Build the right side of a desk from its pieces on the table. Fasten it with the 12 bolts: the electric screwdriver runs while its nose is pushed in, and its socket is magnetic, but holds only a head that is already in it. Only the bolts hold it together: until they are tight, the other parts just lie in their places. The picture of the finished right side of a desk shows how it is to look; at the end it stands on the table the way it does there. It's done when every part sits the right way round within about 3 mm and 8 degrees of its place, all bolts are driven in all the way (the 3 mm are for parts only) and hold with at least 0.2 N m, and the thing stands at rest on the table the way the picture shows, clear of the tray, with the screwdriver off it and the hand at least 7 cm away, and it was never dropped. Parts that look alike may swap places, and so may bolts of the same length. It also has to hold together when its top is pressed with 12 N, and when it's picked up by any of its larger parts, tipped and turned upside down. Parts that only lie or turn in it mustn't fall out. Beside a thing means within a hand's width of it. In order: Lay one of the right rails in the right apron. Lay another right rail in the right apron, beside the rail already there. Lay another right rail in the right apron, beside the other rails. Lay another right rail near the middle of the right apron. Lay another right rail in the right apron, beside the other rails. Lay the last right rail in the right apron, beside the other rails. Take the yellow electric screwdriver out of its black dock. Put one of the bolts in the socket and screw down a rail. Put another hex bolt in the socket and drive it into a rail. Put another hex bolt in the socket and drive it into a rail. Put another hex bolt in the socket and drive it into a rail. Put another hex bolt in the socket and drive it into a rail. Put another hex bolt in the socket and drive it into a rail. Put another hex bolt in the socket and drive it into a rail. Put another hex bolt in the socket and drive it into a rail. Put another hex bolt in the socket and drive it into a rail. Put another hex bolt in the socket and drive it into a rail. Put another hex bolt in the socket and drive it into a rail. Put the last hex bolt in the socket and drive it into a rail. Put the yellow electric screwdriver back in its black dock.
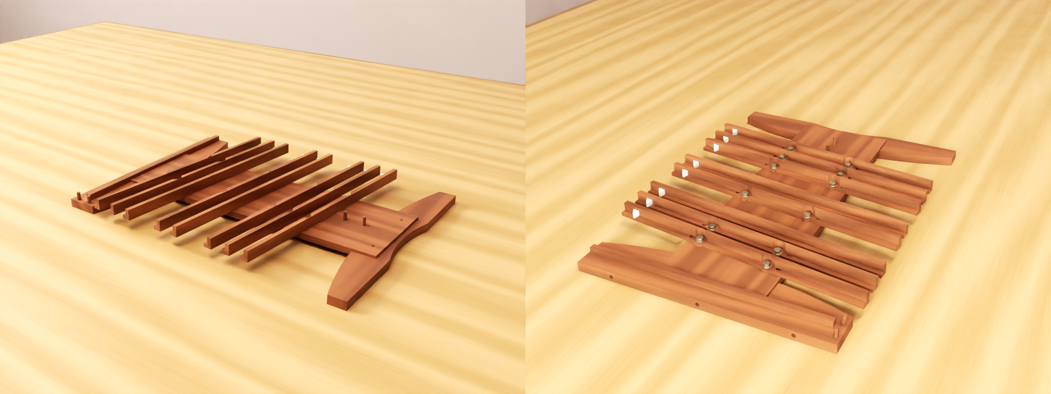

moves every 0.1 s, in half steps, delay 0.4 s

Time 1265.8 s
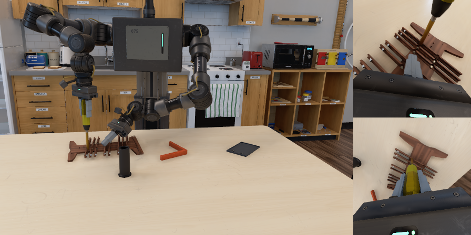C515 R409582549500600500419500558029e358483567 L423616555442557442429500571000e529564584

R498508501
hold
hold
R500506500
hold
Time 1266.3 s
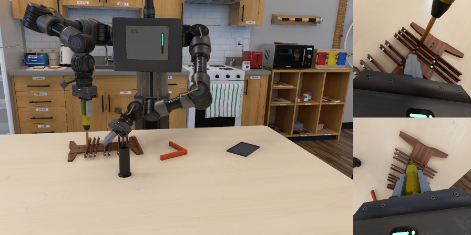C515 R409582549500600499419500558029e358484567 L423616555442557442429500571000e529564584

hold
hold
hold
hold
hold
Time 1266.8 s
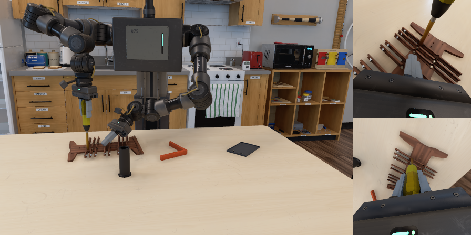C515 R409582549500600500418500558029e358484567 L423616555442557442429500571000e529564584

hold
hold
hold
hold
hold
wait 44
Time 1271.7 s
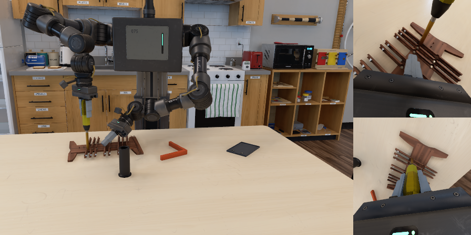C515 R409582549500600500419501558029e358484567 L423616555442557442429500571000e529564584

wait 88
R498504501
R498500501
R498494501
R499486502
R499478502
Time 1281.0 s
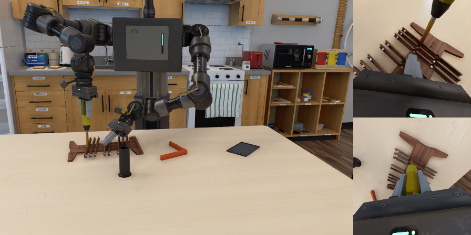C515 R408582549501600500419501558029e358484567 L423616555442557442429500571000e529564584

R499472502
R501476502 L504504499
R502486499 L504496499
L508486500504498499518
R500498500 L520472499509494504500
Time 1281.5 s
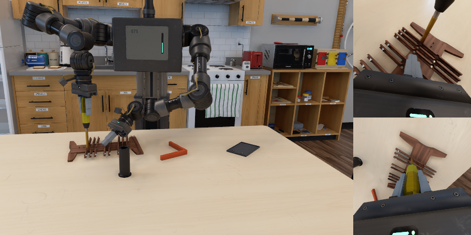C515 R408578549500600500419500558029e357481568 L423616555442557442429500571000e529564584

L535462499517486508500
L555464497528478513500
L572466499536470517500
L591472498543464520500
L601478499545458521500
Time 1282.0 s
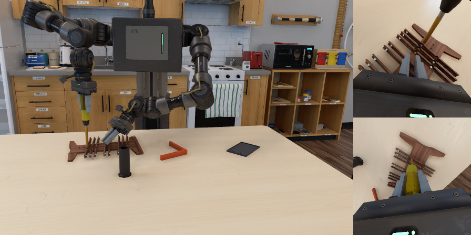C515 R408577549500600500419500558029e357480569 L427611554443559443426494567018e534563583

L603486499545456519500
L603488499546454518500
L603488499546454517500
L604490501543452515500e536474486
L600492502543450513500e548448464
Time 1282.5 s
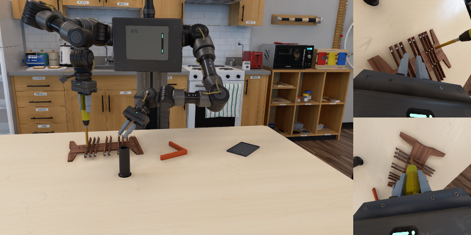C515 R408577549500600500419500558029e357480569 L449604554450570449414462532018e552569593

R500496500 L600496502543448513500e564422454
R501492498 L602498501541448512500e575406457
R501490498 L604500501540446510500e581402470
R505486496 L606500500540446510500e575416486
R508482498499498498500 L603502499538444510500e570426498
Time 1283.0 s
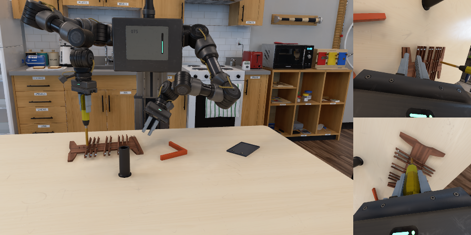C515 R408577549500600500419500558029e357480569 L475601554459581458419446477018e564560590

R515478496500494500500 L601506499536444509500
R523474494500492500500 L601504497533444506500e555450518
R532476489500490500500 L601506499532442504500e553446519
R539476485500486500500 L601506499530440504500
R549482482500484500500 L599510500530440502500e542462524
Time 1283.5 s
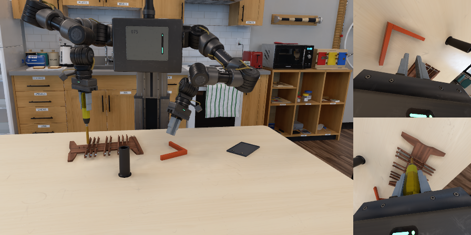C515 R410573548501600500418501557029e358478569 L502601554469589468448456427018e584541588

R555486483498482501500 L598512502527440501500
R561484481498482501500 L600514502527440499500e534460520
R561480481500482500500 L601516504524438498500
R559478480499480498500 L602516501522438496500
R557482480499480498500 L602520501521438494500e522476519
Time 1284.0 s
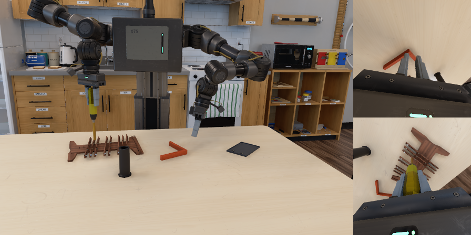C515 R422568544500600500410500544029e368474565 L530604554481596480501480402018e596530595

R557484482500482500500 L601522499519440493500
R558486484500482500500 L601522497518440491500e513482509
R552488484498484501500 L595526499516442491500
R545488484498486501500 L583526500512450492500
R536490488500488500500 L559526503509462494500
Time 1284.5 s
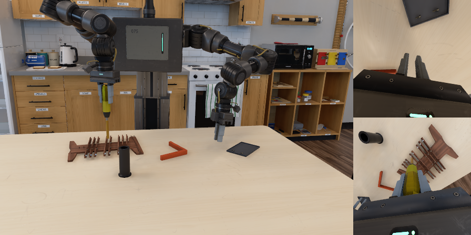C515 R436564539501600500405500530029e383472562 L554608554492599491549496413018e602523600

R527492493500490500500 L538524502505476495500
R517496495 L519518501503488495500
R510498497499498498500 L506512500
R506498498499498498500 L498504501500500500500
R502498499 L499500502
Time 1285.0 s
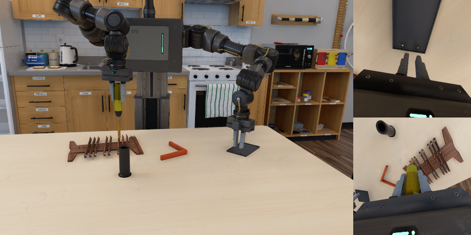C515 R447562536500600500402500518029e395471562 L573615554499600500579500438018e603523601

hold
hold
hold
hold
hold
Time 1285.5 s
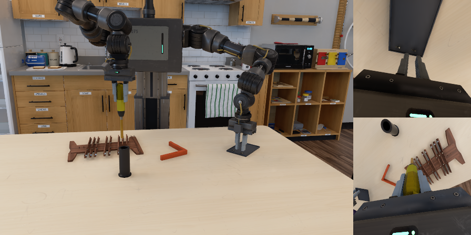C515 R449562535501600500401501517029e396471562 L574616555500600500580500439018e603524601

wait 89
L502502501
L504504505
L507506511
L509508510
L508510508
L507512504
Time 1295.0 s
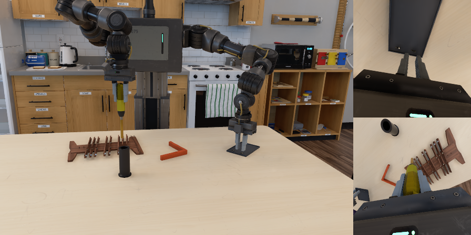C515 R449562535501600500401501517029e396471562 L574617555500600500580500439018e603524602

L505514503
L503516503
L499512502
L498508501
hold
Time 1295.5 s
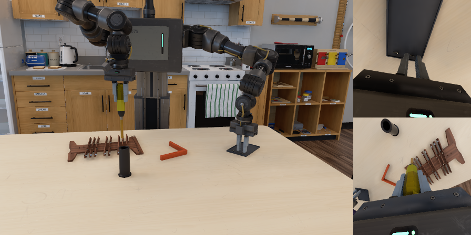C515 R449562535501600500401501517029e396471562 L576620556500600500580500439018e604525603

hold
L500500500500500500492
hold
hold
hold
hold
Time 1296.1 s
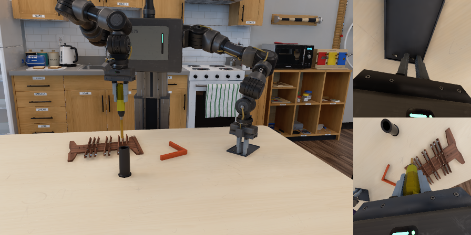C515 R449562535501600500401501517029e396471562 L576622557500600500580500439018e604526603

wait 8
L501498502
hold
L503496503
L504498505
L504500505
L501502504
hold
hold
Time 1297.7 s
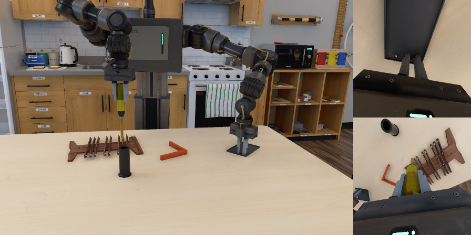C515 R449562535501600500401501517029e396471562 L576622557500600500580500439013e604526604

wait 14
L500498500500500500505
hold
hold
hold
L501498502
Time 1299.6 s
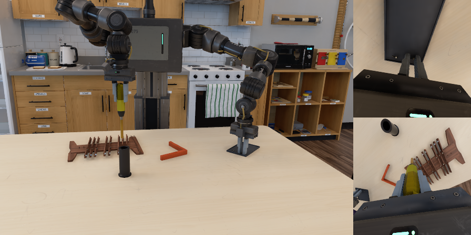C515 R449562535501600500401501517029e396471562 L577622558500600500580500439013e604526604

L501492502
L501484502498504501491
L499478502498516501500
L499478502500530500500
L496482501500544500500
L497488503500556500500
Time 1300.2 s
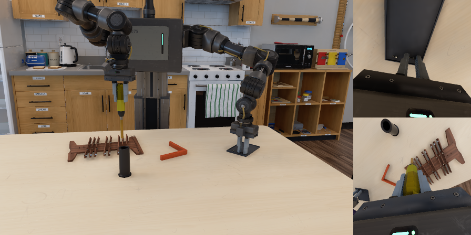C515 R449562535501600500401501517029e396471562 L577620558500600500579500439018e605525605

L499494502500564500500
L499498502500566500500e500488494
L497500503500568500500
L497500503499570498500
L497500503500570500500
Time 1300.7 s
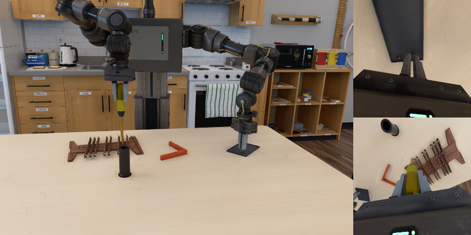C515 R449562535501600500401501517029e396471562 L576616558500600500548500412008e606523605

L497500503500570500500
L499498504500568500500
L497498503500566500500
L497498503500560500500
L497498503500550500500
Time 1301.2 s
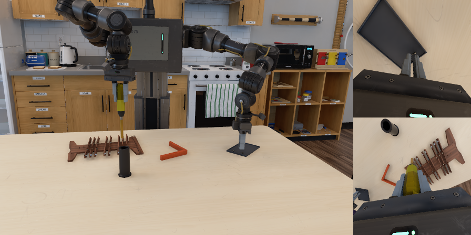C515 R449562535501600500401501517029e396471562 L575617559500600500482500402008e606521604

L501498502500534500500
L500498500500520500500
L500500500500510500500
hold
hold
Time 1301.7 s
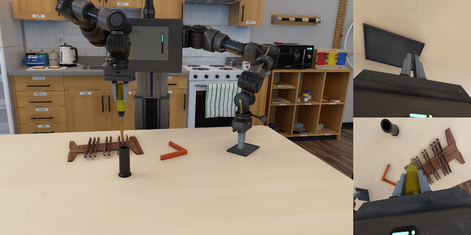C515 R449562535501600500401501517029e396471562 L575616559500600500442500419008e606520604

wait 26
L500500500500502500500
L500504500500504500500
L500510500500506500500
L501516502498508501500
L499518502498506501500
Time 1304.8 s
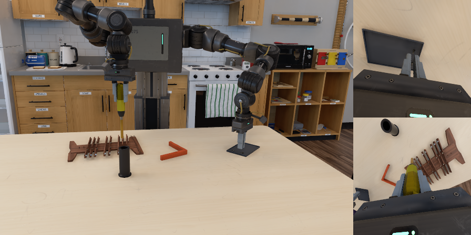C515 R449562535501600500401501517029e396471562 L575616559500600500439500420008e606520603

L499518502499504498500
L498514499
L498512499
L500508500
hold
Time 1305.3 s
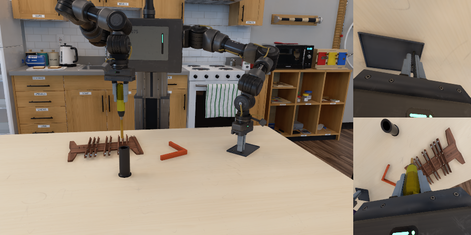C515 R449562535501600500401501517029e396471562 L575620559500600500435500424008e605522603

hold
hold
hold
hold
hold
hold
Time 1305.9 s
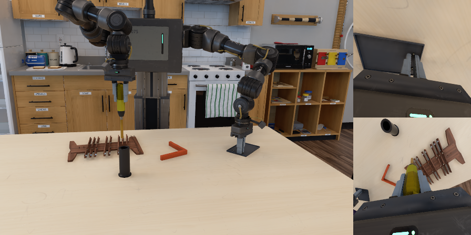C515 R449562535501600500401501517029e396471562 L575622559501600500435500424008e605523603

hold
hold
hold
L500502500
L500504500
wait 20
L500502500
L500500500
L500500500500500500492
hold
hold
hold
hold
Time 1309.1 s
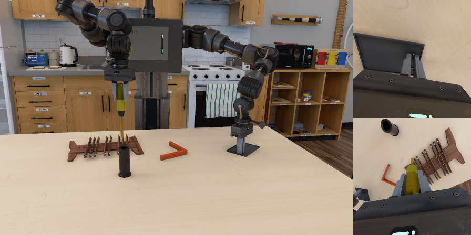C515 R449562535501600500401501517029e396471562 L575622559500600500435500424008e605523603

hold
hold
hold
hold
hold
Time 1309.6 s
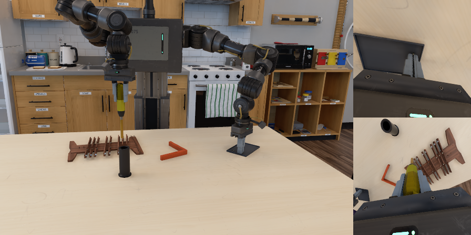C515 R449562535501600500401501517029e396471562 L575622559500600500435500424002e605523603

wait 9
L501498502
L500492500
L498484499501502502500e504486499
L487472491499508504500
L476462480496514509500
L458456466493524514500
L439456452491534521500
L422460442486544525500
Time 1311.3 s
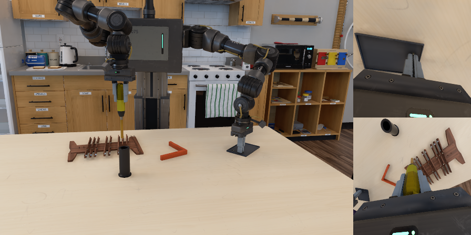C515 R449562535501600500401501517029e396471562 L575620559500600500434500424002e605521603

L413464441485548527500
L413470447481548528500
L414474451478548527500
L413478455474546526500
L410482458474546526500e482508480
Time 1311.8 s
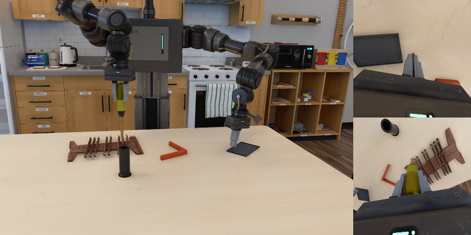C515 R449562535501600500401501517029e396471562 L560610548483598494417482447002e603518598

Re504494501 L408484465470546527500
L407486469468544525500
L405486472465540524500
L406490476463538523500
L405492478461538523500
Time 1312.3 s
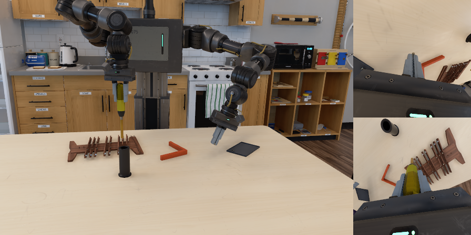C515 R449562535501600500401501517029e396471562 L537604536457589488411456491002e598520593

L405496486458538522500
L404498491456534522500
L403498495456532520500
L405504501454530521500
L405506509451528519500
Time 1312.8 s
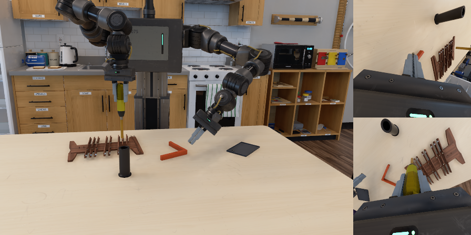C515 R449562535501600500401501517029e396471562 L513601529434573482427444538002e592528589

L407510515451524519500
L405510517449522520500
L406516519447520519500
L405518524447518519500
L409516525453514517500
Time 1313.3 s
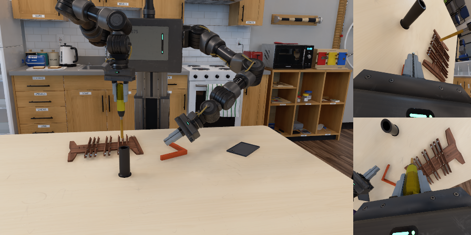C515 R449562535501600500401501517029e396471562 L488602529417551477453458577002e583540588

L415512521460510513500
L426508512472506510500
L435504505483504505500
L448498498
L456494491498500501500
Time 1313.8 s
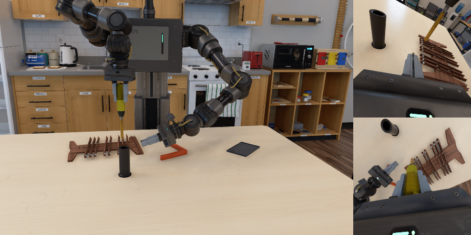C515 R449562535501600500401501517029e396471562 L462606534407525474472493596002e569555588

L471496491
L480496495
L491498496
hold
L500500500
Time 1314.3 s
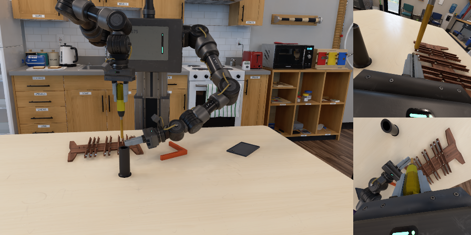C515 R449562535501600500401501517029e396471562 L449606533405520474474500597002e559559586

hold
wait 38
R498498499501494502500
R495500495501486502500
R494502493500480500500
R496502495499478498500
